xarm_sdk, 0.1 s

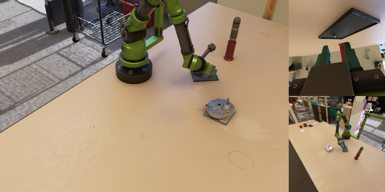R 286 188 47, 4 79 -62, -100 5 0, 36. Camera 749 -820 841, -48 57 -66, 77 64 0
arm.set_servo_cartesian([286.1, 187.7, 47.2, 180.0, 51.9, -92.8])
arm.set_gripper_position(327)

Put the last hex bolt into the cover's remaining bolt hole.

arm.set_servo_cartesian([287.8, 191.6, 34.6, 180.0, 51.9, -91.5])
arm.set_gripper_position(146)
